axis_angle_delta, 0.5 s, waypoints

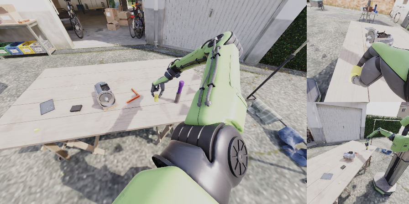R 406 -428 200, -21 38 -90, 80 59 7, 11, tips 15 29 124, 15 66 125, 6 45 64, -10 43 57. Base. Head -48 50. Camera 102 -58 703, 43 -48 -77, -74 -67 0

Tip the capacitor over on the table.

position: 0.0 0.0 5.7; rotation: -0.79 -0.30 -0.53 0.2; gripper: 0.0; thumb: 0.2 0.7 -0.2; index: 0.1 -0.7 -0.2; middle: 0.0 0.0 0.0; ring: 0.0 0.0 0.0
base: 0.0 0.0 0.0
head: 0.1 0.1
